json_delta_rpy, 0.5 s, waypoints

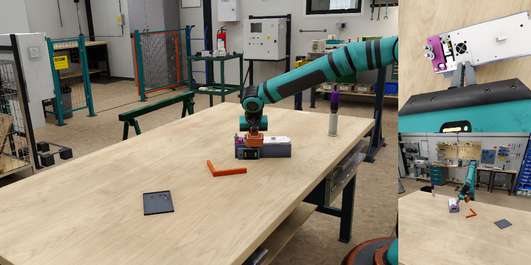R 688 -113 840, 16 -42 -89, -93 -37 1, 6. Base. Camera 182 1325 1361, 45 -84 -30, -89 -45 -5

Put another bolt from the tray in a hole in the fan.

{"arm": {"position": {"x": -0.3, "y": -0.2, "z": -1.4}, "rotation": {"roll": 0.0, "pitch": 0.0, "yaw": 0.1}, "grip": 0.19}, "base": {"forward": 0.0, "left": 0.2, "turn_left": 0.0}}
